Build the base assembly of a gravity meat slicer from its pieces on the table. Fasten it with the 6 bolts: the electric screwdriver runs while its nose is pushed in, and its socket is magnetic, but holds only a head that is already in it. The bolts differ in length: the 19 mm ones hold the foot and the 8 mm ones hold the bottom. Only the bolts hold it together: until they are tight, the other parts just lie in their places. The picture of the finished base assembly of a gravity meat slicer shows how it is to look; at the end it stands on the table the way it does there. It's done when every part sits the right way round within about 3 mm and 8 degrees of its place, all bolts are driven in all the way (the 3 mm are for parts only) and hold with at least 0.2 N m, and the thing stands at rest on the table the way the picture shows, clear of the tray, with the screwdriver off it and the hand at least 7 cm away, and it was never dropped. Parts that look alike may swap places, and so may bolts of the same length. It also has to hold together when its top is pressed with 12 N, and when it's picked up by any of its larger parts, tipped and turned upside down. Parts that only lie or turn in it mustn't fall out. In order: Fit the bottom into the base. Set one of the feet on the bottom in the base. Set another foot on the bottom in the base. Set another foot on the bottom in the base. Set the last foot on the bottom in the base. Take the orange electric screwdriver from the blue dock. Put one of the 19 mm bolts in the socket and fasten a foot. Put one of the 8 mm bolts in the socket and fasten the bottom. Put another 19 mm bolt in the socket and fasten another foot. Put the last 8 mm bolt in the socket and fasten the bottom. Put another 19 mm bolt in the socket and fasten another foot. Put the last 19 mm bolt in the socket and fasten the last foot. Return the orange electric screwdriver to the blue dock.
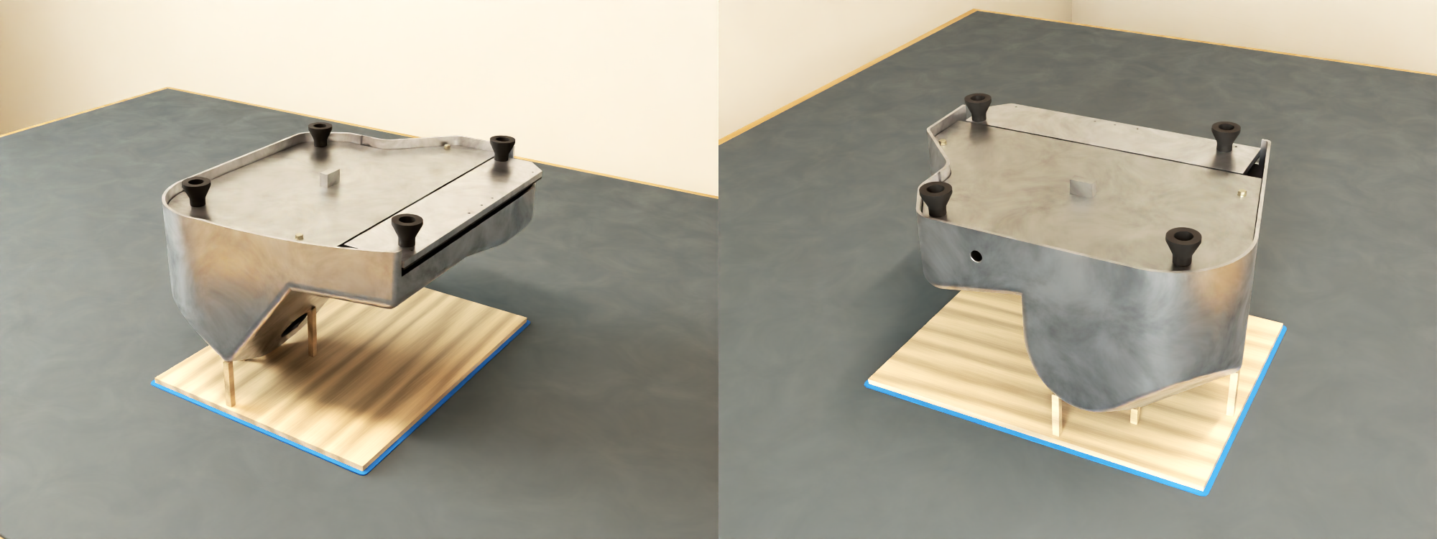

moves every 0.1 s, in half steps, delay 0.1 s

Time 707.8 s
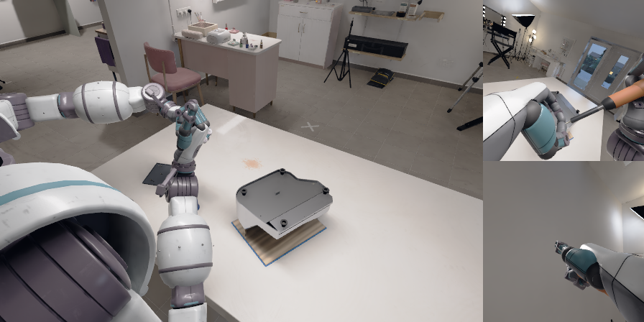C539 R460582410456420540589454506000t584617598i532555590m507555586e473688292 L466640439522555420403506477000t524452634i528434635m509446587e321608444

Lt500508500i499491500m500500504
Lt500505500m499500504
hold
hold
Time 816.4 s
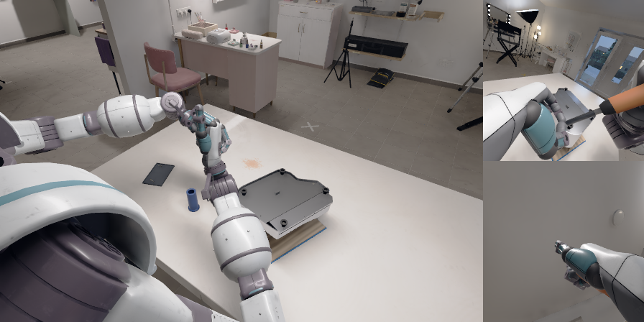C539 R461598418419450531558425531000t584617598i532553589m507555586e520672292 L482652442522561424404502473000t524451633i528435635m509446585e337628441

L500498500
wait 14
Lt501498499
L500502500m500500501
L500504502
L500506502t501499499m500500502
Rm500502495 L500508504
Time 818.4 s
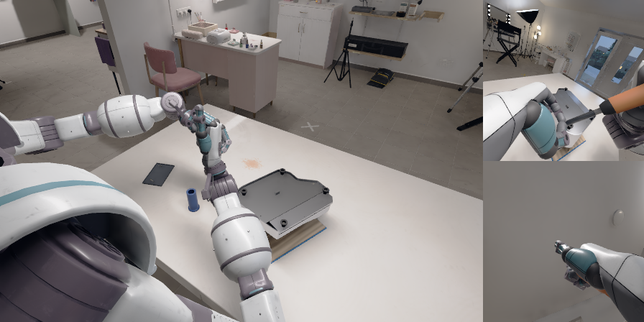C539 R461598418419450531558425531000t584617598i532553589m507555586e520672292 L482652442522561424404502473000t524451633i528436635m509446585e337628441

L502508504t500498499
L502508502t500499499
L500506502
Lm500500501
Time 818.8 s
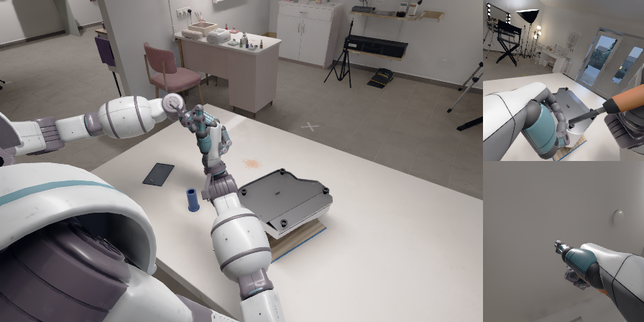C539 R461598418419450531558425531000t584617598i532553589m507555586e520672292 L482654442522561424404502473000t524451633i528436635m509446587e338629441

hold
L500500500
hold
hold
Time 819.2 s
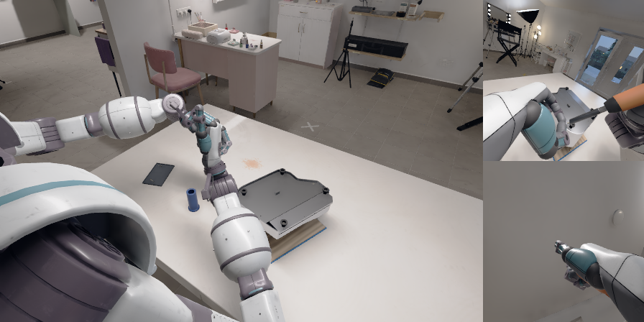C539 R461598418419450531558425531000t584617598i532553589m507555586e520672292 L482654443522561424404502473000t524451633i528436635m509446587e338629441

hold
hold
hold
hold
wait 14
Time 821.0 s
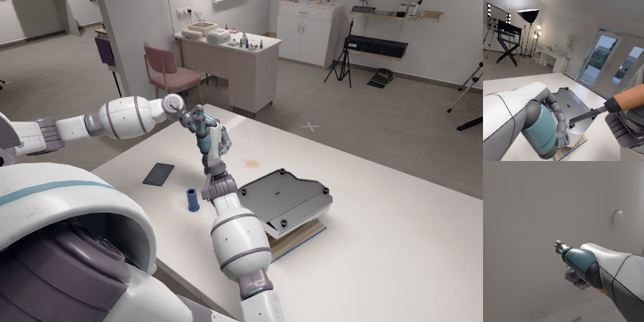C539 R461598418419450531559425531000t584617598i532553589m507555586e520672292 L482654443522561424404502473000t524451633i528436635m509446588e338629441

hold
hold
hold
hold
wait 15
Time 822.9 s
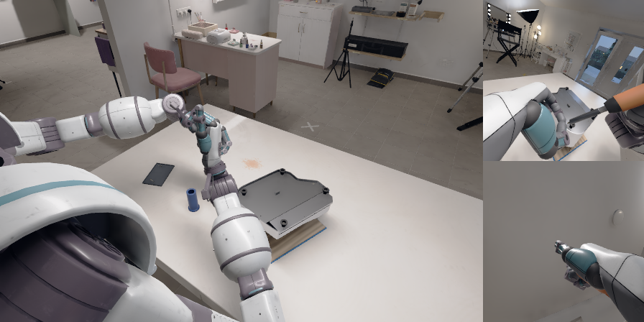C539 R461598418419450531559425531000t584617598i532553589m507555586e520672292 L482654443522561424404502473000t524451633i528436635m509446588e338629441

hold
hold
hold
hold
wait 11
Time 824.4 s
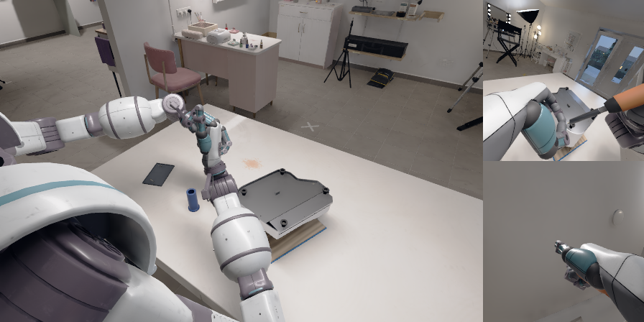C539 R461598418419450531559425531000t584617598i532553589m507555586e520672292 L482654443522561424404502473000t524451633i528436635m509446588e338629441

hold
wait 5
Lt500502500i500496500m500500502
Lt500506500i499491500m500500503
Lt500508500i499490500
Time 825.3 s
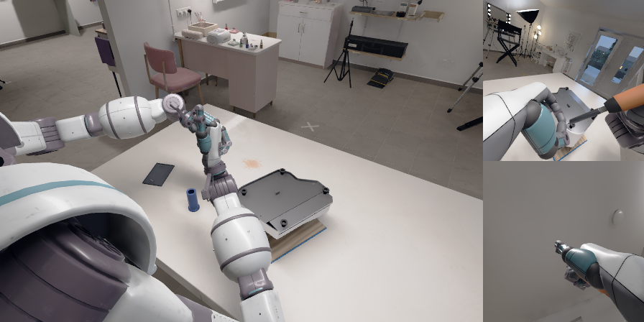C539 R461598418419450531559425531000t584617598i532553589m507555586e520672292 L482654443522561424404502473000t524451633i528436635m509446588e338629441

Lm500500503
Lm500500503
hold
hold
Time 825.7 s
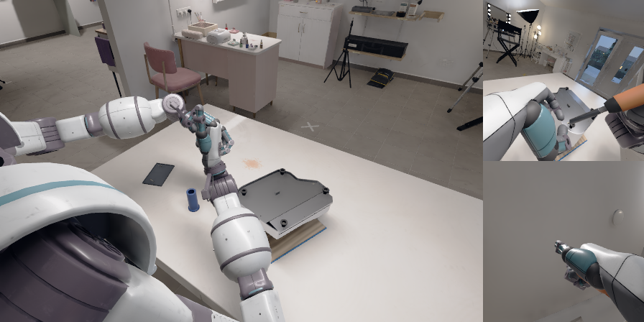C539 R461598418419450531559425531000t584617598i532553589m507555586e520672292 L482654443522561424404502473002t524459633i527425635m509446592e338629441

L498498502
L497490510
L493482522
L490474533
R502500500 L490472533
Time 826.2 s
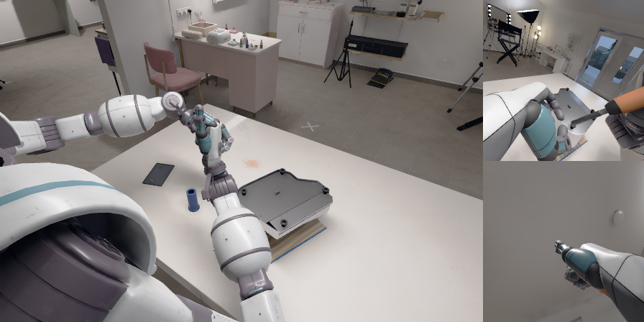C539 R461598418419450531558425531000t584617598i532553589m507555586e520672292 L482652445522561424404502473003t524459633i527425635m509446593e338628442

R508502498496500498500 L495478524
R520506495492498498500 L505482512504502500500
R533510490486498501500 L514476505510506499500
R547514487482498501500 L526468502516510499500
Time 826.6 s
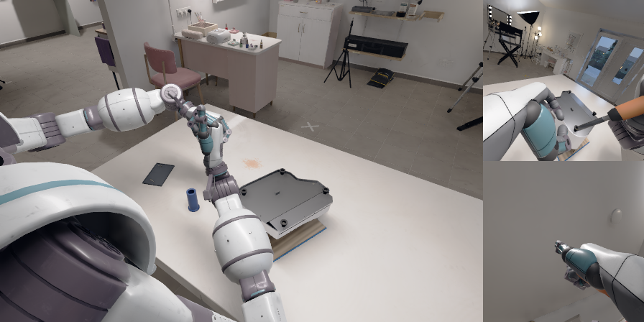C539 R462599417419451532558426534000t584617598i532553589m507555586e522671290 L481648451522562424404502474003t524459633i527425635m509446593e339626443

R557520484476496501500 L534464498522512499500e538474524
R569524482470494502500 L541466487528512498500
R579526479466494502500 L549470475536514498500
R583528477464494502500 L551484457538514496500
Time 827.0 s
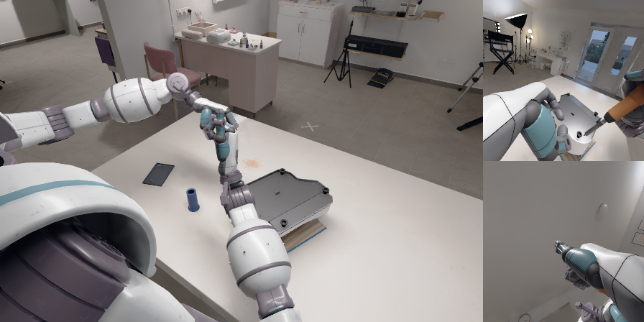C539 R475603415419455538559435548000t584617598i532553589m507555586e530665278 L487641451517573433402507482003t524459633i527425635m509446593e346622448

R583528479464496502500 L551496443540512496500
R575530481466496500500 L544514427538510494500
R563530484472496500500 L533530418536504494500
R551530487478496499500 L519542413532498494500
